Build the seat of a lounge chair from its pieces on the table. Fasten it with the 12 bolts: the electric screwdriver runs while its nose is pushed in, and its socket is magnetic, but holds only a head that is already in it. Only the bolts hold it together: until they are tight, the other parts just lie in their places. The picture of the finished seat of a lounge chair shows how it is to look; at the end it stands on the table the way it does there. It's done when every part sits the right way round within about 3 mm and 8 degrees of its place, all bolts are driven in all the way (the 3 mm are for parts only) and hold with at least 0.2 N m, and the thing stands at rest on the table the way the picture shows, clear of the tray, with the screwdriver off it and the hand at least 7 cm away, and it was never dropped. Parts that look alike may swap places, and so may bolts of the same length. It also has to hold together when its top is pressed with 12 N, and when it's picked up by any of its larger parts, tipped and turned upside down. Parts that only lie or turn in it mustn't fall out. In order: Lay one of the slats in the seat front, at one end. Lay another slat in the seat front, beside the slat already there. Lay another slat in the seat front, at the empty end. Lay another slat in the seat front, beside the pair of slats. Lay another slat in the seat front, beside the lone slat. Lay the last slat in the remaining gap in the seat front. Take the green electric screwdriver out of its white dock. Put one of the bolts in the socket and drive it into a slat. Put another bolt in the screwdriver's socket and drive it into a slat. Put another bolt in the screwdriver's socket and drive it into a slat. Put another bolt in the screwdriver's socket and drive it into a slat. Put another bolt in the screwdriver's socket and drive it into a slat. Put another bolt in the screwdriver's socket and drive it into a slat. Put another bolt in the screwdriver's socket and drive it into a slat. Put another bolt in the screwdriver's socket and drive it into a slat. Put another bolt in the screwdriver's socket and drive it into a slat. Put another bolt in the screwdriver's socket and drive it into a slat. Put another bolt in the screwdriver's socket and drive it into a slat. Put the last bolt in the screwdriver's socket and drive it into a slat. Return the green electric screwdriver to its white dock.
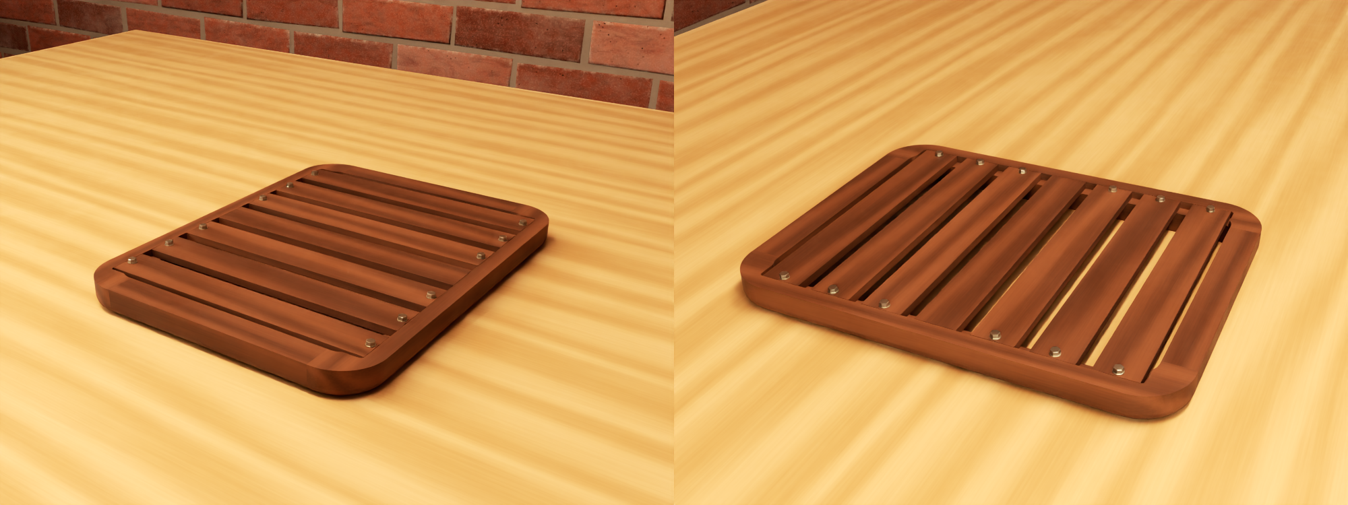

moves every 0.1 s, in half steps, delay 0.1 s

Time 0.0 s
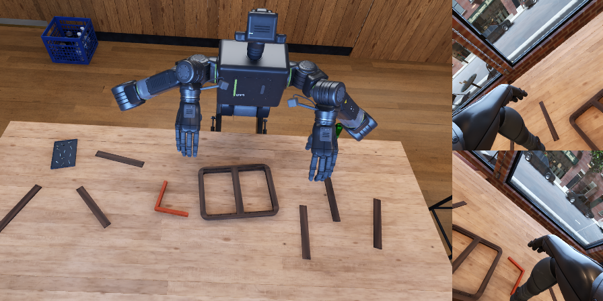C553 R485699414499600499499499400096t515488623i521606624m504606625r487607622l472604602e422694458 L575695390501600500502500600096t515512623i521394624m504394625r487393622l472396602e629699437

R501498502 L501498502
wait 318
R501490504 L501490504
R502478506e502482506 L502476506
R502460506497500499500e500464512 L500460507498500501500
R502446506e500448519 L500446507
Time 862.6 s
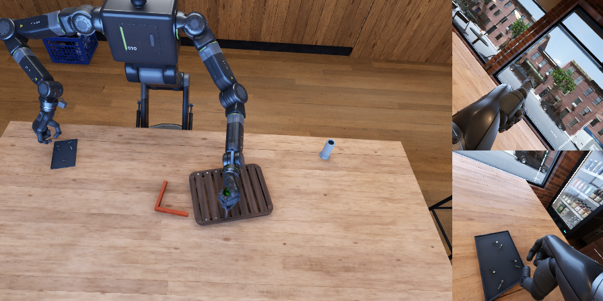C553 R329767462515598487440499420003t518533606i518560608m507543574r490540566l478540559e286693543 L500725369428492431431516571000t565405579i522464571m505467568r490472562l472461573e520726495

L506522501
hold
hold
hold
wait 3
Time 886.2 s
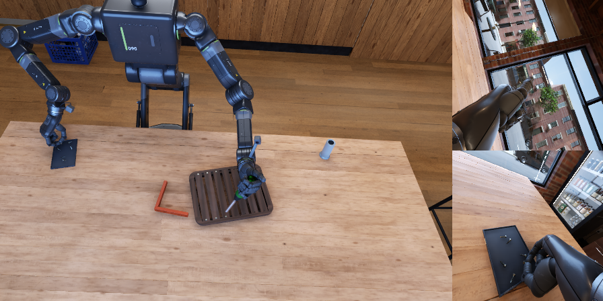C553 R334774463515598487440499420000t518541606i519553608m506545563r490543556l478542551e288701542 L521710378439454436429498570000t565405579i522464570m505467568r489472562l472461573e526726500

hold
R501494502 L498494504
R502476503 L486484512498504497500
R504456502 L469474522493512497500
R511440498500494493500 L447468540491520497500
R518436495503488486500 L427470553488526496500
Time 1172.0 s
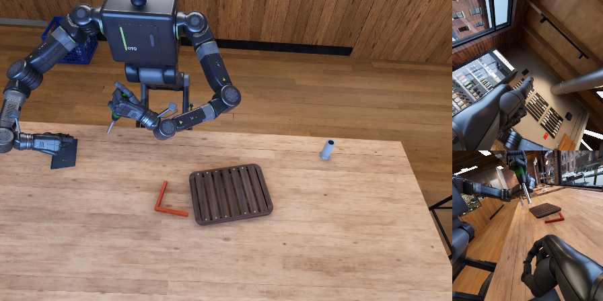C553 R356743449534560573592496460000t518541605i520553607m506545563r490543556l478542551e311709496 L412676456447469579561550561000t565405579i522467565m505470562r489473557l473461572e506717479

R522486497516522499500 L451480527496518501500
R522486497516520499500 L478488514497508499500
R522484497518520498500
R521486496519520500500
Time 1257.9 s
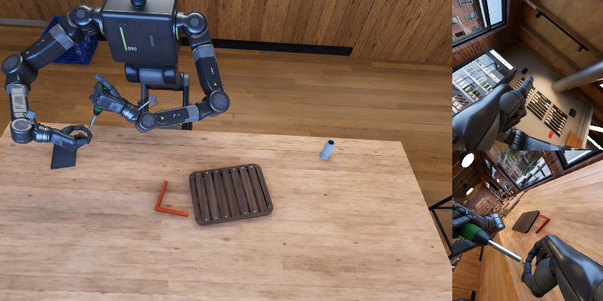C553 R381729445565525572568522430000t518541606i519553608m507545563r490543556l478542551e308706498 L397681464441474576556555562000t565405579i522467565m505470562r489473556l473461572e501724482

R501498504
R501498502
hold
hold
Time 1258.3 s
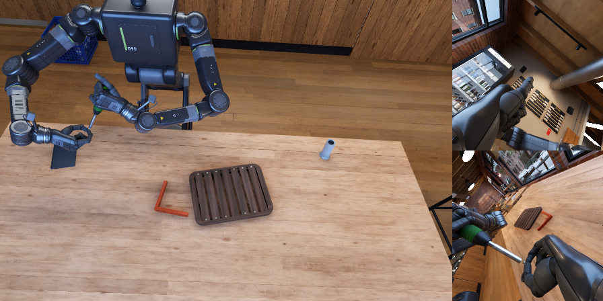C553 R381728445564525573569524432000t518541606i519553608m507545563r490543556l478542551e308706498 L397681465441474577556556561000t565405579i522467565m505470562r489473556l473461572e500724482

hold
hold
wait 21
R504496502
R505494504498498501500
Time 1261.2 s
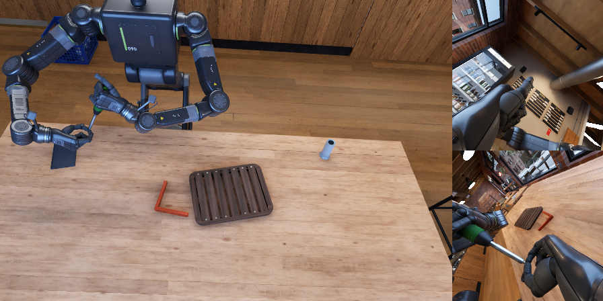C553 R381727446563526574570523433000t518541606i519553608m507545563r490543556l478542551e308705498 L397681465441474577556556561000t565405579i522467565m505470562r489473556l473461572e500724482

R505492504506492501500
R502492503507488503500
R504494502507484503500
R503494501509482503500
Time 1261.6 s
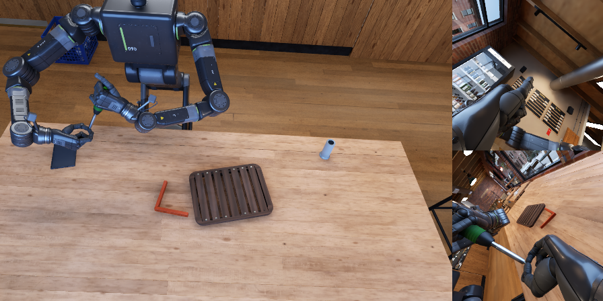C553 R381727446556523579575527439000t518541606i519553608m507545563r490543556l478542551e311705494 L397681465441474577556556561000t565405579i522467565m505470562r489473556l473461572e501724482

R504496499509482503500
R507496500509482503500i502494495
R508496502507486503500
R506494506503496501500i501494495
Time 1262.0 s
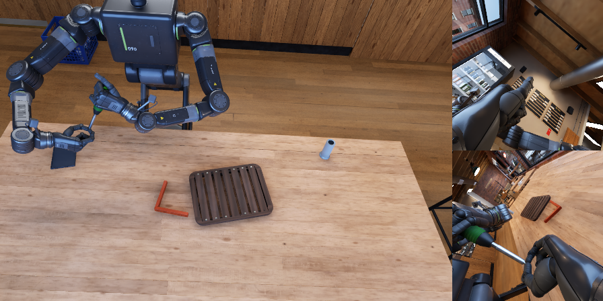C553 R381726445547519586580532450000t518541606i521553607m507545563r490543556l478542551e317705489 L397681465441474577556556561000t565405579i522467565m506470562r489473556l473461572e501724482

R503492508496506498500
R502492506491514497500
R499496503491516497500t501504498
R498500501494510499500
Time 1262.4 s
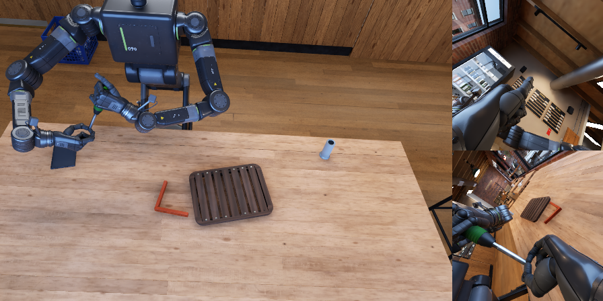C553 R382726446552521583578529444000t518541606i519553607m507545563r490543556l478542551e314705491 L397681465441474577556555561000t565405579i522467565m506470562r489473556l473461572e501724482

R497504499
R497510499501496502500
R494516499504494502500
R490520499e512500490
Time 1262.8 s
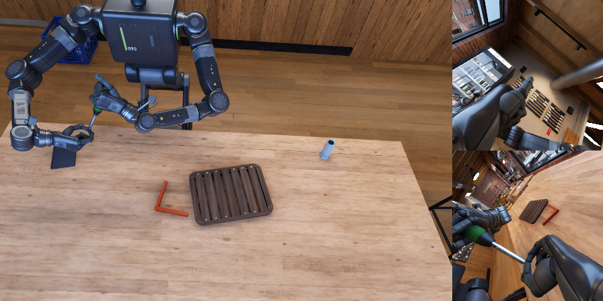C553 R381727446553521582577529443000t519541606i519553607m507545563r490543556l478542551e313706492 L397681465442474577556556561000t565405579i522467565m505470562r489473556l473461572e500724482

R490518499
R494508502t500504498i501496499
R499504503 L502498503499500498500
Rt500505498
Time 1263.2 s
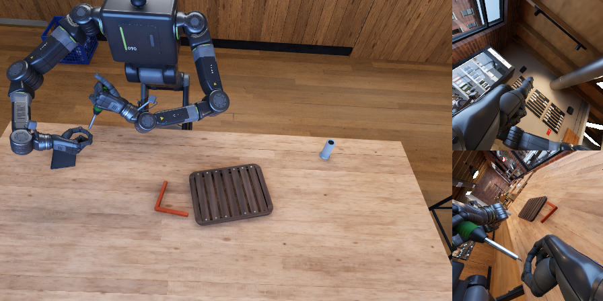C553 R379731445552521583578530444000t519541606i520551607m507545563r490543556l478542551e315706491 L397681465441474577556555561000t565405579i522467565m505470562r489473556l473461572e500724482

R503496501i500496498 L502496503498500501500
Rt500506497 L502496503
Ri501495498
hold
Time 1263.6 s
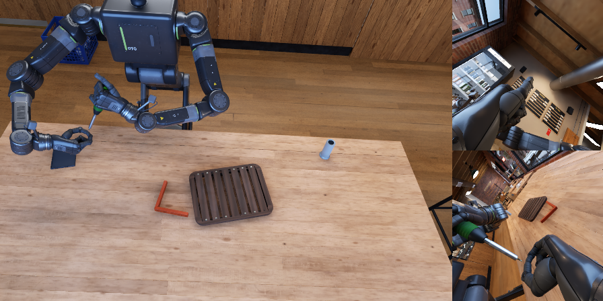C553 R379731445552521583578530444000t518542606i519551607m507545563r490543556l478542551e315706491 L397681465442474577556556561000t565405579i522467565m505470562r489473556l473461572e500724482

hold
Rt500506496i500495497
hold
hold
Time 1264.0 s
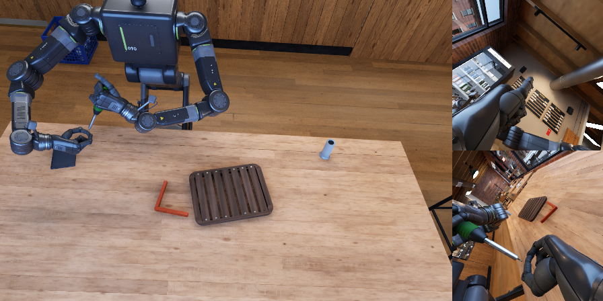C553 R379730445552521583578530444000t518542606i519551607m507545563r490543556l478542551e315706491 L397681465442474577556556561000t565405579i522467565m505470562r489473556l473461572e500724482

R502498503
hold
hold
hold
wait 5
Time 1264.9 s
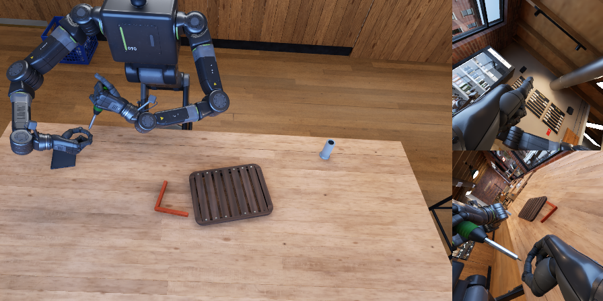C553 R379731445552521583578530444000t518542606i519551607m507545563r490543556l478542551e315706491 L397681465442474577556556561000t565405579i522467565m505470562r489473556l473461572e500724482

hold
hold
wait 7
R501498502
R493500497
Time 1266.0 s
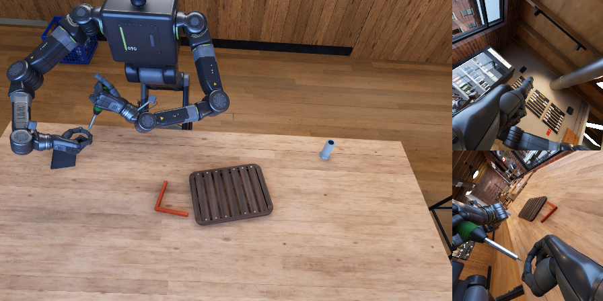C553 R379731445552521583578530444000t518542606i519551607m507545563r490543556l478542551e315706491 L397681465442474577556556561000t565405579i522467565m505470562r489473556l473461572e500724482

R482502490 L506498501
R467498479 L525500491502494499500
R457492471 L550504477503486498500
R469490478 L572512465505478497500
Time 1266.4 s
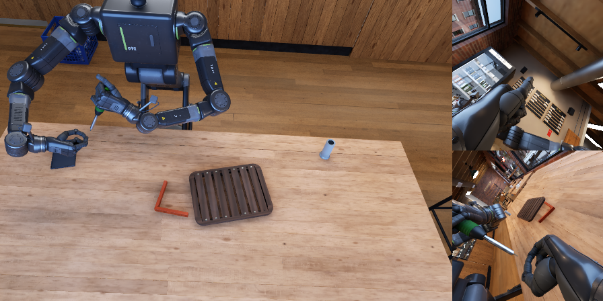C553 R373731441552521583577530444000t518542606i519551607m507545563r490543556l478542551e317705489 L401682463438473574554554565000t565405579i522467565m505470562r489473556l473461572e504724484

L585516459507472496500
L592518454507470496500
L594516453508472497500
L594516453509472496500
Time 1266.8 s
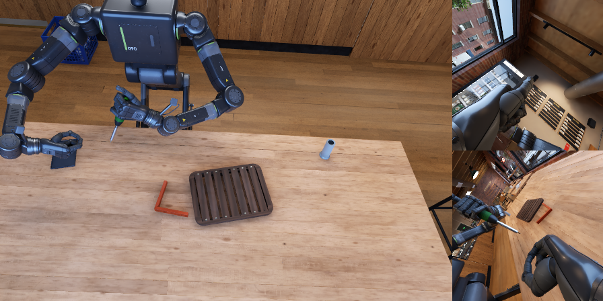C553 R371730440552521583578530444000t518542606i519551607m507545563r490543556l478542551e318705488 L418685453425472559542549577000t565405579i522467565m505470562r489473556l473461572e518724492

L589516454509472496500
L588516452508470495500
L586516453507472496500
L591514452508472497500
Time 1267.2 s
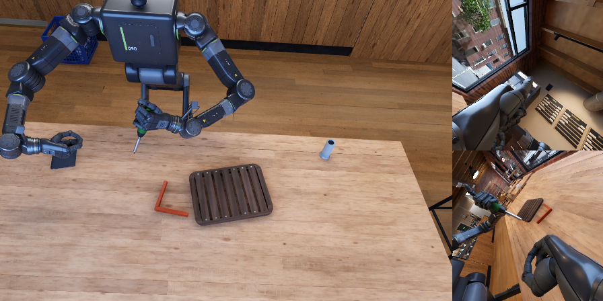C553 R371730440552521583578530444000t518542606i519551607m507545563r490543556l478542551e318705488 L434689442413471541527542587000t565405579i522467564m505470562r489473556l473461572e529723501

L592514454509472496500
L595516455509470496500
L595516455508470495500
L594514453508472495500e525492531
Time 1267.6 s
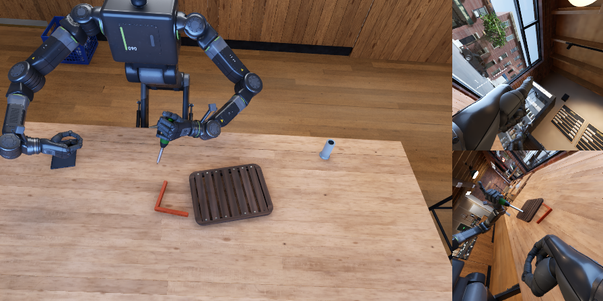C553 R371730440552521583578530444000t518542606i519551607m507545563r490543556l478542551e318705488 L452693431406471521510536593000t565405579i522467564m505470562r489473556l473461572e537720508

L589512454509472496500
L588512452509472496500
L588512452508470495500
L589510454508470495500
